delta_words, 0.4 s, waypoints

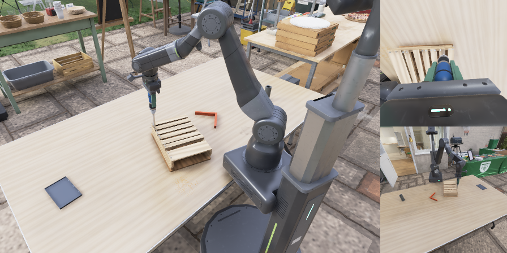R -181 654 1042, -2 100 -1, -44 0 90, 32. Base. Camera 1645, 0 61 79, 100 0 0

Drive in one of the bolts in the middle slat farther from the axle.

R left 2 tipaway 0 close 32
